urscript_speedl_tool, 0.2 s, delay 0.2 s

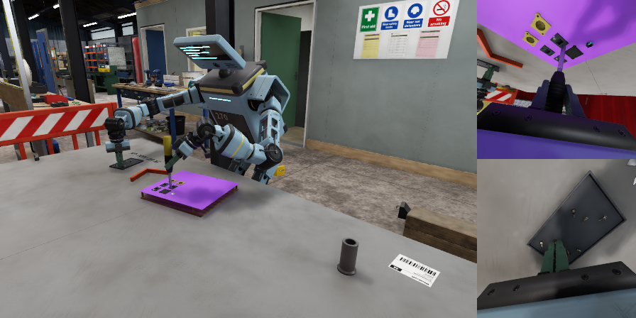R -617 508 1419, 0 100 0, 88 0 48, 2. L -274 386 1072, -72 69 -2, 3 0 -100, 30. Base. Camera 523, 0 32 95, 100 0 0

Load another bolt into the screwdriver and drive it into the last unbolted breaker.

speedl(in_tool([0.000, 0.000, 0.000, 0.00, 0.00, 0.00]), a=5) # right
rq_move(254) # right
speedl(in_tool([0.007, 0.000, 0.002, 0.00, 0.00, 0.00]), a=5) # left
rq_move(254) # left
set_base([0.000, 0.000, 0.00])
